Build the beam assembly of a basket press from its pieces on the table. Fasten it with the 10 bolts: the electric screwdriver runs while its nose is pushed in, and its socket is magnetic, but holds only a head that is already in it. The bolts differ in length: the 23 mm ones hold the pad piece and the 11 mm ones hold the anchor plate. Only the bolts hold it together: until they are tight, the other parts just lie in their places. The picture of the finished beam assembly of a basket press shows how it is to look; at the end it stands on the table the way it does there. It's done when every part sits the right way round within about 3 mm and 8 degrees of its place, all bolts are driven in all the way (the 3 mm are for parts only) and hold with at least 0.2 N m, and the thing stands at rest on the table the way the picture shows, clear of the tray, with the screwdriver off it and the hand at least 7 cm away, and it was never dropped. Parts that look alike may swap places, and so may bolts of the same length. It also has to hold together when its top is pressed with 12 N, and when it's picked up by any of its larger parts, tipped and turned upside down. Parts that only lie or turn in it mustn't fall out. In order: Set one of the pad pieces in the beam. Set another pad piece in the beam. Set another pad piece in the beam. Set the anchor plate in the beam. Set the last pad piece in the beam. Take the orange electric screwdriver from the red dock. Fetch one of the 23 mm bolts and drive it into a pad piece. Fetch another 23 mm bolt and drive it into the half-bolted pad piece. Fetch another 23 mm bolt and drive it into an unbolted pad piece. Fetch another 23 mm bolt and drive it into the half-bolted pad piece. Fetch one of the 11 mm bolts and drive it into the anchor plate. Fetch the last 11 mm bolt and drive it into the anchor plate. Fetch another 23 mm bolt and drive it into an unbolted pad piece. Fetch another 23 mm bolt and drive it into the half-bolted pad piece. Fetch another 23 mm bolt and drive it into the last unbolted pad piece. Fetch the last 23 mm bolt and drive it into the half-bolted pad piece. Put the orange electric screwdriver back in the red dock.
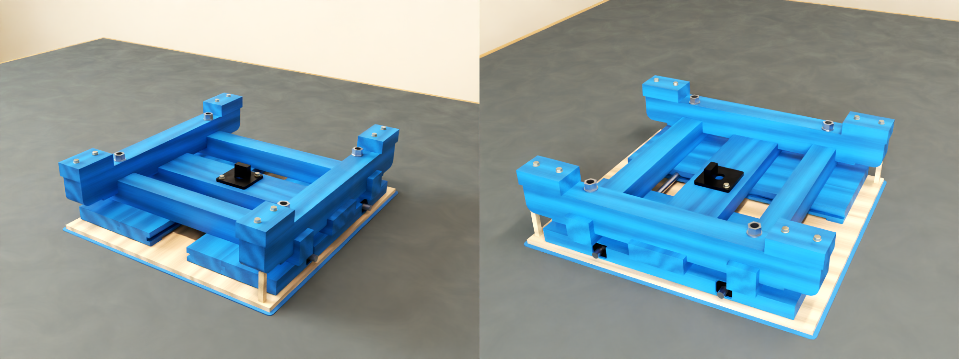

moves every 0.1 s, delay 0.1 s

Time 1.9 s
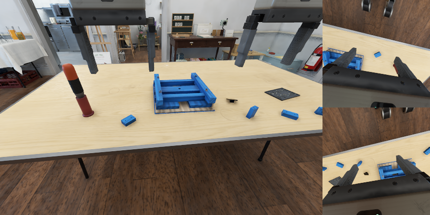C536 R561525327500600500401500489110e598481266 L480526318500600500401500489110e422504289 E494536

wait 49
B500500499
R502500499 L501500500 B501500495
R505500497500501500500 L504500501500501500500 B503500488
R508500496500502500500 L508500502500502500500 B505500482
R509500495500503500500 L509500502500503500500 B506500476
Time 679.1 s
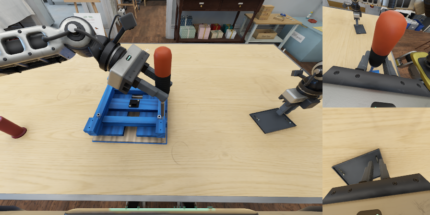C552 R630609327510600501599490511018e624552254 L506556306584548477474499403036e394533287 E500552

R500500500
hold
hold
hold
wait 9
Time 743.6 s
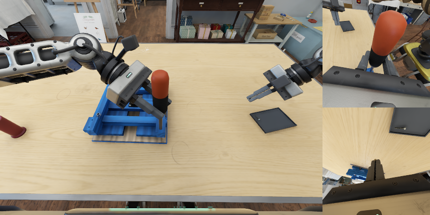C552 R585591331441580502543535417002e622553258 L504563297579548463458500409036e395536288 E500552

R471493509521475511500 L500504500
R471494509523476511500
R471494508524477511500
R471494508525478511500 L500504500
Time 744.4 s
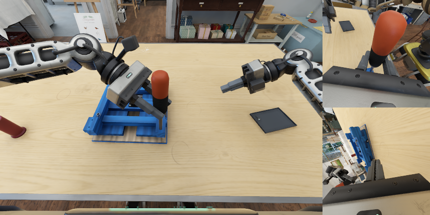C552 R558585339417555502555583504002e612565266 L504563297579548463458499409036e395537288 E500552

R472495508529484511500e480517507
R472495508530485510500
R471495508531487510500
R472496508531488511500
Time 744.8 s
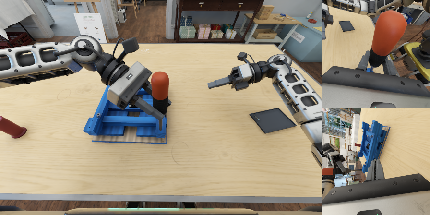C552 R546584342408539502534577554002e604573270 L504564297579548463458500409036e395537288 E500552

R473496508531489511500
R473496508531491510500
R474496508532492510500
R475496508531493510500
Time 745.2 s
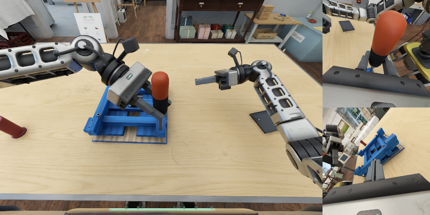C552 R533582346403523502513546588002e595579273 L504564297579548463458499409036e395537288 E500552

R477497507528495509500 L501504500
R481498506523497507500
R485498505517498506500 L500504500
R490498504512499504500 L500505500
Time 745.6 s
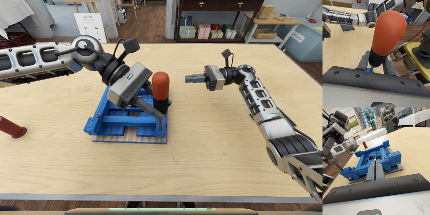C552 R524580348400509501502509600002e585582276 L504564297579549463458499409036e395537288 E500552

R494499502507499502500
hold
R500500500501500500500
R500501500
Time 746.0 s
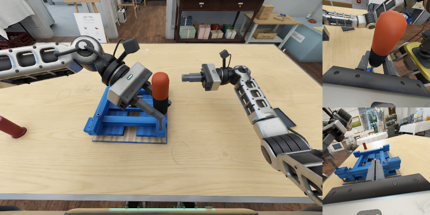C552 R522580349400506501501500600002e582583277 L504564297579549463458499409036e395537288 E500552

hold
hold
hold
hold
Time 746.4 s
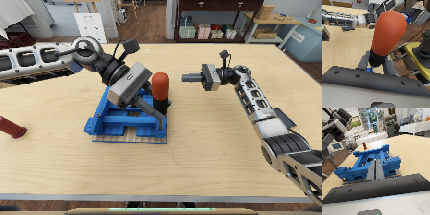C552 R522580349400506501501500600002e582583277 L504564297579549463458499409036e395537288 E500552

L500505500
hold
hold
hold
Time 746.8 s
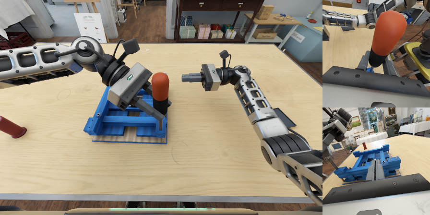C552 R522580349400506501501500600002e582583277 L504564297579548463458499409036e395537288 E500552

hold
hold
hold
hold
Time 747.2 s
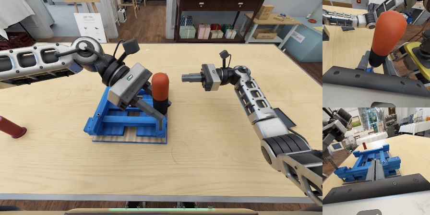C552 R522580349400506501501500600002e582583277 L504565297579548463458499409036e395537288 E500552

hold
hold
hold
hold
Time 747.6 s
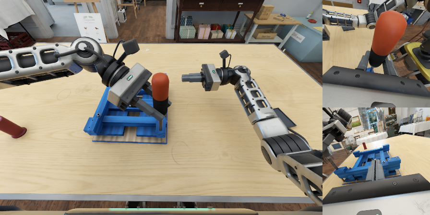C552 R522580349400506501501500600002e582583277 L504565297579548463458500409036e395537287 E500552

hold
hold
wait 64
L500502500
L500499500
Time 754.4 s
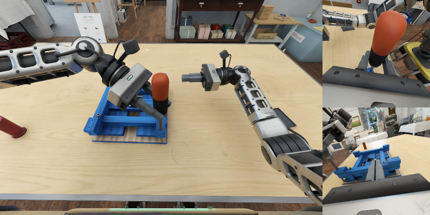C552 R522580349400506501501500600002e582583277 L504565297579548463458499409036e395537288 E500552

L501495500
L502490502500499500500
L505482508500495501500
L508477516500492501500
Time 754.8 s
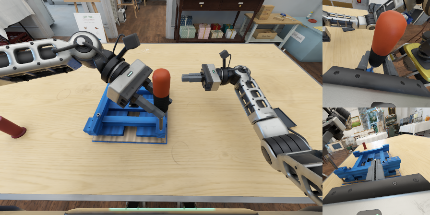C552 R522580349400506501501500600002e582583277 L505561297579549464459499409036e395536288 E500552

L511478525500488501500
L514478533501484501500
L517479539501481502500
L518479546501477502500e514470510
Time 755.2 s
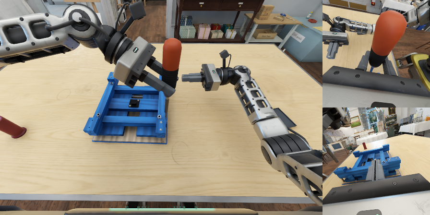C552 R522580349400506501501500600002e582583277 L511552309584551481479499402036e398529291 E500552

Re497500500 L519481549501476501500
L519484548501476499500
L519488548501476498500e523465507
L518490547501476498500
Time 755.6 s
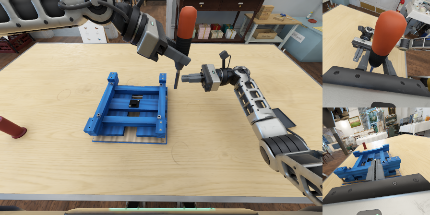C552 R522580349400506501501500600002e581583277 L519545331585552512514499401036e405517295 E500552

L515494541501479498500
L512498535502482498500
L508501527502486499500e526473501
L506502518501491499500
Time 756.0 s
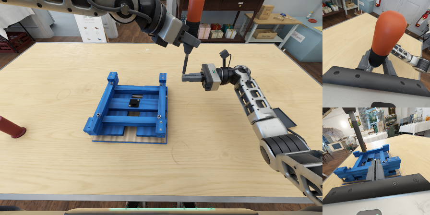C552 R522580349400506501501500600002e582583277 L526543348579550537543500410036e418500297 E500552

L502504510500495499500
L501504504
hold
hold
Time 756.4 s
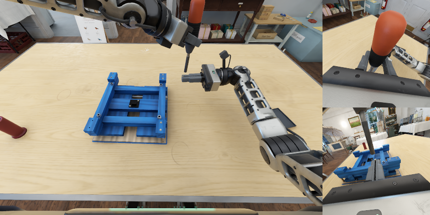C552 R522580349400506501501500600002e581583277 L527545351577549542548499412036e423497298 E500552

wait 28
L499500500
L499503500
L498506500
L497508500
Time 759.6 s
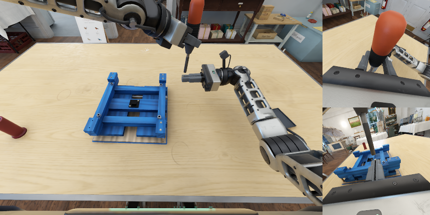C552 R522580349400506501501500600002e582583277 L527546352576549542548499413036e423498298 E500552

L497507500
R500499500 L498505500
L500503499
L500501499
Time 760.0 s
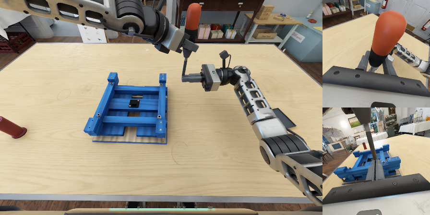C552 R522580349400506501501500600002e582583277 L526549352576549542548499413036e422500299 E500552

L499501500
hold
L499500499
L500500498
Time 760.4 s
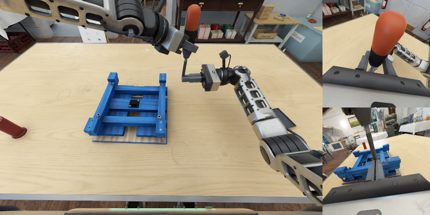C552 R522580349400507501501500600002e582583277 L526550352577549542548499412036e422500299 E500552

hold
L501501499
L502501499
hold
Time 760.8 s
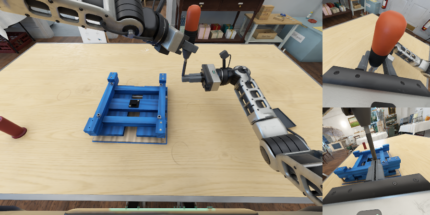C552 R522580349400507501501500600002e582583277 L526550351576549542548500413036e422501299 E500552

L502501500500500499500
L501501501
L500501501
hold
